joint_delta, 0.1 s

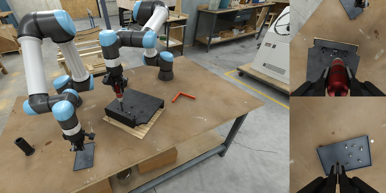R joints -10 12 124 136 93 107, 531 -381 52, -2 -5 -100, 89 -46 0, 2. L joints 44 18 80 99 90 -3, 418 -107 267, 0 0 -100, -72 -69 0, 37. Camera 1076 -218 724, -72 29 -63, 41 91 -5

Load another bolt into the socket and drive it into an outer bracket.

L501496497498502501490
